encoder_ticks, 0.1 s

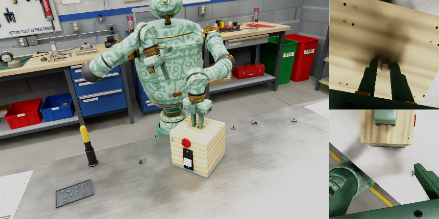R joints 89 41 -55 118 141 -132 70, 431 -143 369, 15 21 -97, 81 -58 0, 95. L joints 82 -5 -71 55 106 -120 -134, 549 -37 190, -1 0 -100, 77 63 -1, 22. Torso joints 328. Base. Camera 1366 -355 730, -87 19 -46, 26 96 -9
3062,2509,1417,3392,3655,544,2841,95,2979,1987,1245,2669,3257,681,523,22,328,0,0,2048

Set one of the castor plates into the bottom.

3038,2530,1413,3396,3634,550,2841,67,2987,1995,1246,2685,3276,665,540,26,328,0,0,2048
